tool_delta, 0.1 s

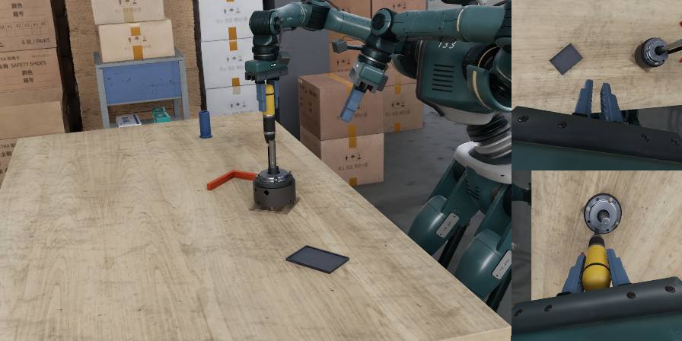R 10 400 1677, 0 100 0, -72 -1 -70, 31. L 179 368 1414, -43 90 1, 2 0 100, 14. Base. Camera 660, -2 32 95, 100 6 0

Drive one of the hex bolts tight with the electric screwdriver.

R499500505500500500484 L500500500 B500500500
